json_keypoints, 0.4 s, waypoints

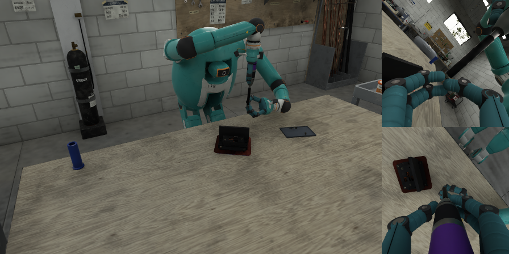R 441 -2 274, -4 -1 -100, -75 66 3, 20, tips 0 -20 145, 12 16 146, -12 20 145. L 437 -3 138, -3 -98 18, -68 16 71, 0, tips 0 5 129, 12 -9 131, -12 -3 130. Base. Camera 1411 -722 664, -81 35 -47, 41 91 -3
{"right": {"points": [446.1, -1.1, 393.4, 455.9, -15.2, 273.0, 425.5, 11.3, 274.1], "thumb": [0.0, -19.7, 144.9], "index": [11.5, 15.7, 145.6], "middle": [-11.5, 19.8, 145.3]}, "left": {"points": [440.5, 114.5, 116.3, 429.7, -1.8, 145.4, 443.4, -4.9, 131.2], "thumb": [0.0, 5.4, 128.5], "index": [11.5, -8.7, 130.8], "middle": [-11.5, -3.3, 129.7]}, "base": [0.0, 0.0, 0.000]}

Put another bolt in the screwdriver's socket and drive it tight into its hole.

{"right": {"points": [446.7, -3.2, 393.5, 448.8, -13.3, 273.3, 433.7, 7.6, 274.0], "thumb": [0.0, 7.9, 131.6], "index": [11.5, -4.0, 136.6], "middle": [-11.5, -6.3, 133.2]}, "left": {"points": [440.3, 114.4, 116.9, 429.5, -2.0, 146.0, 443.2, -5.1, 131.8], "thumb": [0.0, 3.9, 127.6], "index": [11.5, -5.0, 128.9], "middle": [-11.5, -1.2, 128.7]}}
